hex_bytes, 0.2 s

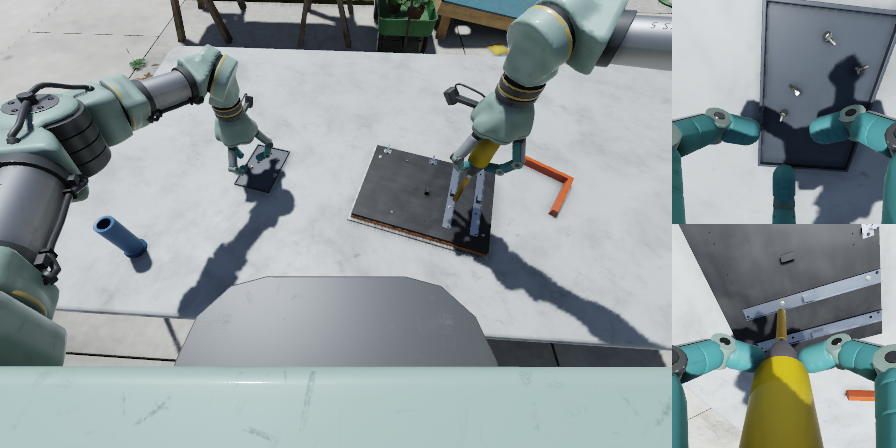R 271 427 392, 2 100 0, 91 -1 41, 28, tips 0 -24 131, 18 9 132, -19 10 132. L -225 559 522, 0 100 0, 95 0 32, 40, tips 0 29 133, 24 -14 133, -24 -14 133. Base. Head 0 59. Camera 1353, 0 86 52, 100 0 0

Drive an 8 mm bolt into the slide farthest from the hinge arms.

800800800800800800E7E8008008008008008008008008008047F48278037FD81DCB58007CC8007E381C800817803800800800800800800
